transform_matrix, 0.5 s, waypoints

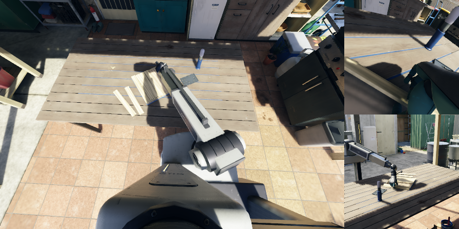R 738 230 8, 12 20 -97, 54 -83 -10, 25, tips 16 17 107, 16 79 105, 7 36 86, -9 31 78, -18 32 70. Base. Camera 10 174 884, 36 1 -93, 3 -100 0
matrix: 0.832 0.541 0.125 0.738 0.513 -0.835 0.198 0.230 0.212 -0.101 -0.972 0.008; gripper: 0.025; thumb: 0.016 0.017 0.107; index: 0.016 0.079 0.105; middle: 0.007 0.036 0.086; ring: -0.009 0.031 0.078; little: -0.018 0.032 0.070
base: 0.000 0.000 0.000

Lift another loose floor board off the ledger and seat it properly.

matrix: 0.848 0.527 0.050 0.746 0.489 -0.815 0.311 0.218 0.205 -0.240 -0.949 0.016; ring: -0.009 0.031 0.077; little: -0.018 0.032 0.071
